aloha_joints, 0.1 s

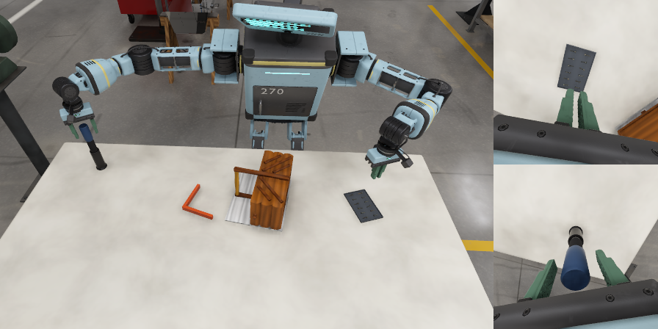R joints 102 91 -81 50 91 -89 -71, 289 -809 959, 0 0 -100, 51 -86 0, 65. L joints 101 63 -77 111 85 -94 67, 459 330 950, 0 0 -100, 34 -94 0, 9. Torso joints 438. Base. Camera 1283 -98 1823, -70 -4 -71, -5 100 0
[1.754, 1.097, -1.343, 1.937, 1.489, -1.636, 1.174, 0.08, 1.777, 1.595, -1.408, 0.881, 1.596, -1.553, -1.242, 0.59, 0.438, 0.000, 0.000, 0.000]

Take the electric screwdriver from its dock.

[1.754, 1.097, -1.343, 1.937, 1.489, -1.636, 1.174, 0.09, 1.720, 1.587, -1.452, 0.872, 1.661, -1.475, -1.248, 0.56, 0.438, 0.000, 0.000, 0.000]
